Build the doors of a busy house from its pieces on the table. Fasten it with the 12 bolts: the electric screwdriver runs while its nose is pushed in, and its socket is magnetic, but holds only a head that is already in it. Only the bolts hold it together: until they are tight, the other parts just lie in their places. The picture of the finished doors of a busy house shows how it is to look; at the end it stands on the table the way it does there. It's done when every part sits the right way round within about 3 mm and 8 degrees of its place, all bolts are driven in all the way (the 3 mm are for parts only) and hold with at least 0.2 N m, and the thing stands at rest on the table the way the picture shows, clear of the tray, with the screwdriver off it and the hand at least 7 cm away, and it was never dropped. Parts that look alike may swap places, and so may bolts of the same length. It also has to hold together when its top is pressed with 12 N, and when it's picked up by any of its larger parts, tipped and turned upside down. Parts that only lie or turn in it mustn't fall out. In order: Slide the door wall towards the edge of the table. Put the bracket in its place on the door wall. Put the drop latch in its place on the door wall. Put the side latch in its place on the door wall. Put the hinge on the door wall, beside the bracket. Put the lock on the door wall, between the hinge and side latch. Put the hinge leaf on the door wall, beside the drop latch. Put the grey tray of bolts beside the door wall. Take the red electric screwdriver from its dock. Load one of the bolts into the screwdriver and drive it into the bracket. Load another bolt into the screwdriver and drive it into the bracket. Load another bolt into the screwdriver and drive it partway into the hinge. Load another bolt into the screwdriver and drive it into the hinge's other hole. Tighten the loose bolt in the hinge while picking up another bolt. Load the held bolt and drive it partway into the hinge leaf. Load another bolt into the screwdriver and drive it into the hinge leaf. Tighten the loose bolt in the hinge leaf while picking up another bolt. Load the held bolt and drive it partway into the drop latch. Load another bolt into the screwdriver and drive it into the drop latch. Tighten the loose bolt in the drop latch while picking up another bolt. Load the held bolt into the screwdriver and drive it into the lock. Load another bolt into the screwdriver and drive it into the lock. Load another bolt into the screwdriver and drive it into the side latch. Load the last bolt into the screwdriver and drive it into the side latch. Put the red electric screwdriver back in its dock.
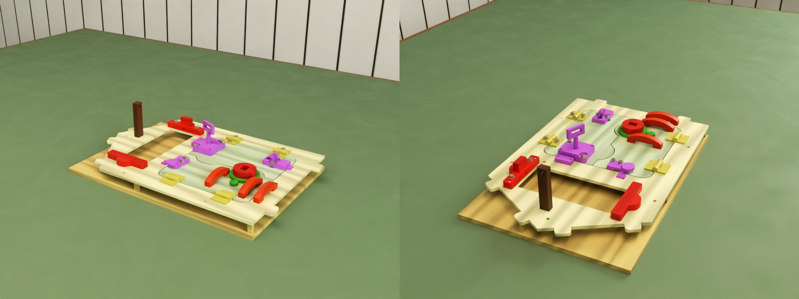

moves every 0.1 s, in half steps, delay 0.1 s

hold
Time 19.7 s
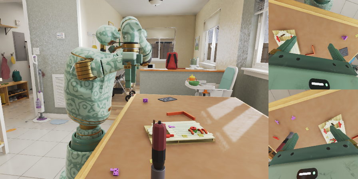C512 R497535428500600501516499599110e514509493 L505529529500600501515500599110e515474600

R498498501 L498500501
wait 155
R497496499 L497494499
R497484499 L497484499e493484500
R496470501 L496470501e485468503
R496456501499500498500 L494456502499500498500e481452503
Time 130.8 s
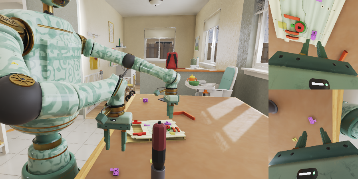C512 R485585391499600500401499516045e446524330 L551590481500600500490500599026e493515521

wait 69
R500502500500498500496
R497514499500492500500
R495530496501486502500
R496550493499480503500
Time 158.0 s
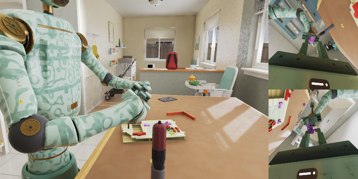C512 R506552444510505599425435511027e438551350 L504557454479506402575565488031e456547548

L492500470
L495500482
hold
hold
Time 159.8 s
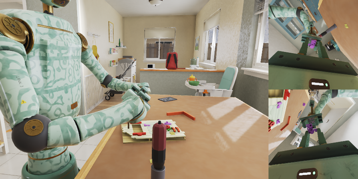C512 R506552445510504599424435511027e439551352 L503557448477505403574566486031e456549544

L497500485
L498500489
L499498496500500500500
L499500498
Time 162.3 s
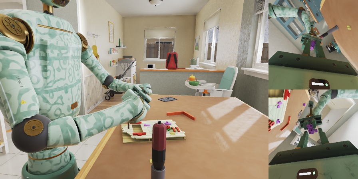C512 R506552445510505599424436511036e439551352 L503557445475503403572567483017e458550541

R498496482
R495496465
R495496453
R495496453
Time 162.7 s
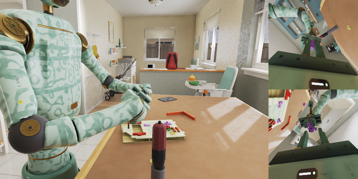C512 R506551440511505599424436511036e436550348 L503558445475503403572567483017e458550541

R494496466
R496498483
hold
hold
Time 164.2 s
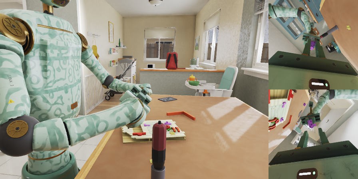C512 R505551434510505599424436511036e435550346 L503558445475504403573567484017e458550541

R497504463488500501500 L513524508535502481500
R497508452477500498500 L518534512550504474500
R494518444461498495500 L520538515561506469500
R492528441448496494500 L522542519565508468500
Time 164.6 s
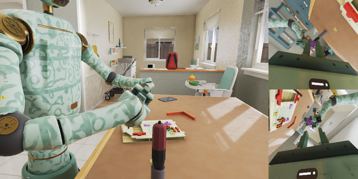C512 R504552426511516598424438518036e434546340 L506564447476534409582557500017e463545544

R492532438439494495500 L526542524566508470500
R491534436435494496500 L525540527566510470500
R492532433433492497500 L525536527566512470500
R490530432433490497500 L525536527568514472500
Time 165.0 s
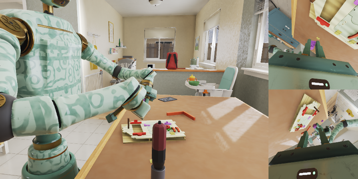C512 R502559413508556583421454539036e436533329 L511572451483576437593534515017e474534543

R489530430431490498500 L526534528568516476500
R489530430432490500500 L526534531567516477500
R489528430433488501500 L527538530559514480500
R489526430433486501500 L528546527548512485500
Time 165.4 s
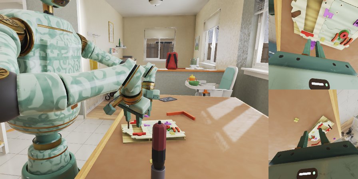C512 R500566397504590543417479551036e443519326 L517581458496599485599506514017e486525531

R492524433437488503500 L525554519532508490500
R494518441445490503500 L521558513517504496500
R497512459459492503500 L510554508506502498500
R498506475473494503500 L503546505
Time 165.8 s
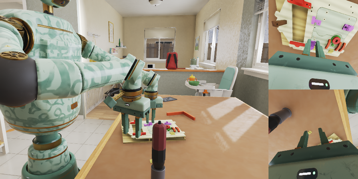C512 R499569385501600509414496550036e448514327 L522591461500600500599500511017e488527525

R498502489487496502500 L498532501
L499518498
L499508498
hold
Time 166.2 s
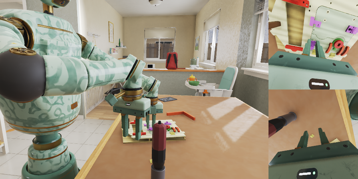C512 R499570383500600501413500549036e451513329 L522597461500600500599500511017e486530523

R498500501
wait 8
L500500500
L500504500
L500506500
L498508501
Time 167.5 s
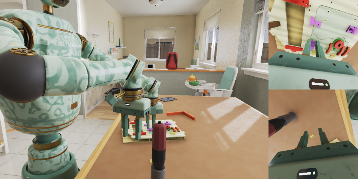C512 R499570383500600501413499549036e451513329 L522598461500600500599500511017e486531523

L498506501
L498506501
hold
L498506501
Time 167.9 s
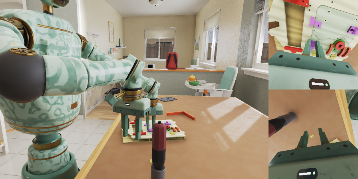C512 R499570383500600501413499549036e451513329 L522599461500600500599500511017e486531523

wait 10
L497506502
hold
L495506503
hold
hold
L497502502
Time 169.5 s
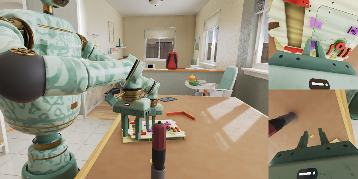C512 R499570383500600501413499549036e451513329 L522599461500600500599500511017e486531523

L496504501
hold
L497506499
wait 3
L498506501
hold
L499506503
hold
L501504502
hold
L501506502
hold
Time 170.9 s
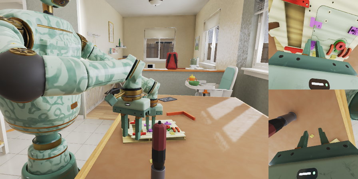C512 R499570383500600501413499549036e451513329 L522599461500600500599500511017e486531523

L502504499
hold
L500506500
hold
L498504501
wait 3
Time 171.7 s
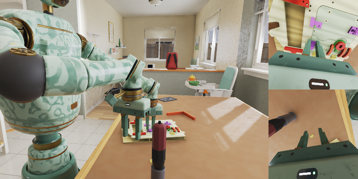C512 R499570383500600501413499549036e451513329 L522599461500600500599500511017e486531523

hold
hold
Le493512497
hold
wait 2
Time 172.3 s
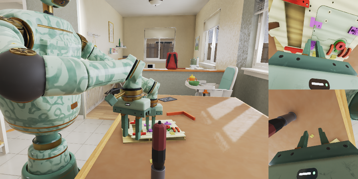C512 R499570383500600501413499549036e451513329 L522599461500600500599500511017e485532523

L498504501500500500514
L498504501500500500507
hold
hold
hold
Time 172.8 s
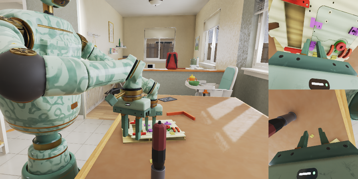C512 R499570383500600501413499549036e451513329 L522600462500600500599500511024e485533523

L500494500
L500488500
L500474500
L500462500
L500458500
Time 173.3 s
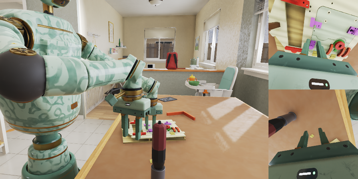C512 R499570383500600501413499549036e451513329 L522597462500600500599500511024e485532523

L500464500
L500480500
hold
hold
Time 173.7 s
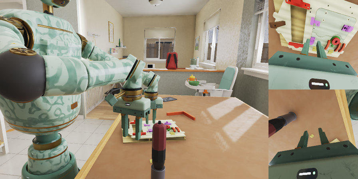C512 R499570383500600501413499549036e451513329 L522591462500600500599500511024e487528525

hold
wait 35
B500503500
B500512500
B500525499
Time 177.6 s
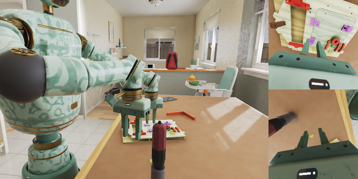C512 R499570384500600501413499549036e451513329 L522591462500600500599500511024e487528525

R499498506498500501500 B499537499
B499546499
B499552499
B499556499
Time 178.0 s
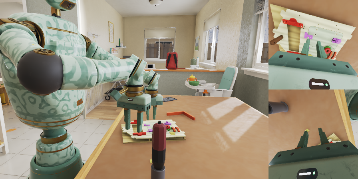C512 R501570400499600501413499549036e453513343 L525591478500600500599500510024e489528539

B499557499
B500555499
B500549500
B499540500
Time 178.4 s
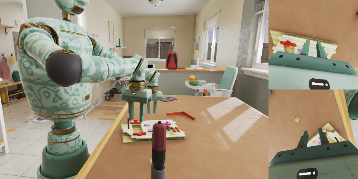C512 R504570423499600500413499549036e456513365 L528591501500600500599500510024e492528561

B499529500
B500517499
hold
hold
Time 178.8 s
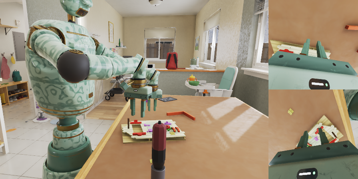C512 R506570433499600500413499549036e457513378 L529591511500600500600500510024e494528574

hold
hold
R499498503
hold
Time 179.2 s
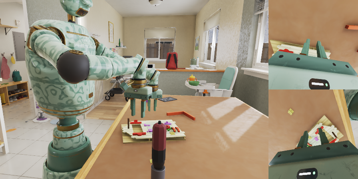C512 R506570433499600500413499549036e457513378 L529591511500600500600500510024e494528574

hold
hold
hold
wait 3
R501500497 L500496500
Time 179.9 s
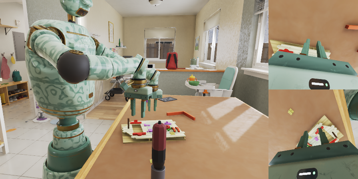C512 R506570432499600500413499549036e457513378 L529591510500600500600500510024e494528574

R507504488 L500488500
R515512476500500500504 L497476502
R527522458 L492462513
R539530443500500500508 L486452526
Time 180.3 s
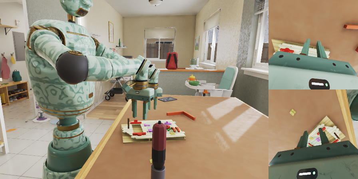C512 R509573428499600500413499549040e456514378 L529586511500600500600500510024e495526576

R546534433 L480444542
R546538433 L474442554
R543540435 L471446558
R535538448 L472456552
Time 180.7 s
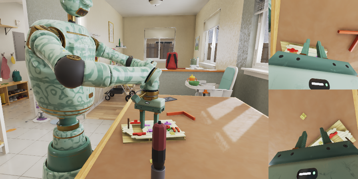C512 R517579415498600501413498549045e456516378 L525576520501600500600499510024e494521584

R523532463 L481470539
R514522478 L488482525
hold
R501502497
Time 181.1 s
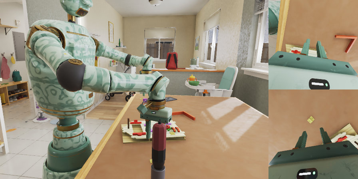C512 R522585408499600501413499549045e456519380 L522571527500600500600500510024e492516593

hold
hold
R500498500
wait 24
R499502498500508500500
